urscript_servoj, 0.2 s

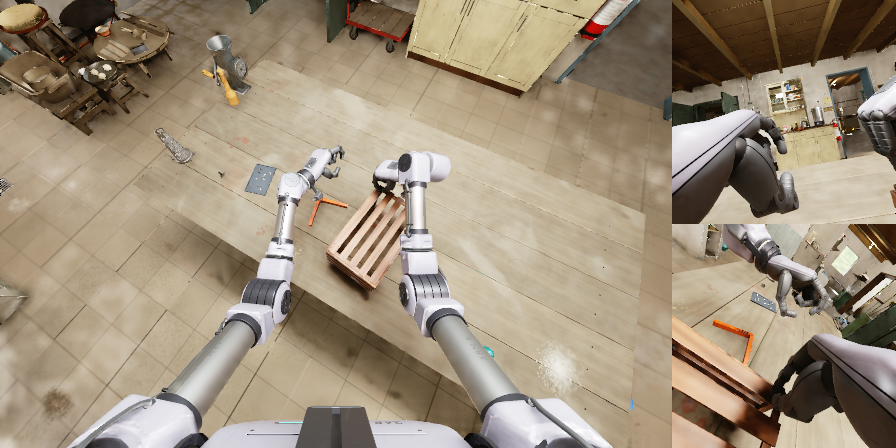R joints 33 -4 76 25 -84 -48, 618 -158 181, 0 0 -100, 62 79 0, 0, tips 15 35 124, 21 54 125, 5 45 63, -12 43 56, -28 40 51. L joints 31 -11 63 65 -37 -49, 699 -18 214, 39 -68 -62, -74 17 -65, 13, tips 16 -26 108, 23 -66 110, 5 -44 74, -11 -40 66, -27 -38 59. Torso joints 702. Base. Head 0 69. Camera 216 0 869, 36 0 -93, 0 -100 0
servoj([0.5745, -0.0627, 1.3258, 0.4364, -1.4686, -0.8335]) # right
rq_move(255) # right
set_thumb([0.015, 0.035, 0.124]) # right
set_index([0.021, 0.054, 0.125]) # right
set_middle([0.005, 0.045, 0.063]) # right
set_ring([-0.012, 0.043, 0.056]) # right
set_little([-0.028, 0.040, 0.051]) # right
servoj([0.5356, -0.1920, 1.1017, 1.1284, -0.6410, -0.8529]) # left
rq_move(219) # left
set_thumb([0.016, -0.026, 0.108]) # left
set_index([0.023, -0.066, 0.110]) # left
set_middle([0.005, -0.044, 0.074]) # left
set_ring([-0.011, -0.040, 0.066]) # left
set_little([-0.027, -0.038, 0.059]) # left
set_torso([0.702])
set_base([0.000, 0.000, 0.0000])
set_head([-0.0006, 1.2015])

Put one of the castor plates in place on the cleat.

servoj([0.5769, -0.0646, 1.3152, 0.4349, -1.4607, -0.8357]) # right
set_thumb([0.018, 0.044, 0.121]) # right
set_index([0.020, 0.044, 0.121]) # right
set_middle([0.005, 0.045, 0.062]) # right
set_little([-0.027, 0.040, 0.051]) # right
servoj([0.5357, -0.1922, 1.1020, 1.1272, -0.6410, -0.8518]) # left
rq_move(218) # left
set_index([0.023, -0.067, 0.109]) # left
set_ring([-0.011, -0.040, 0.065]) # left
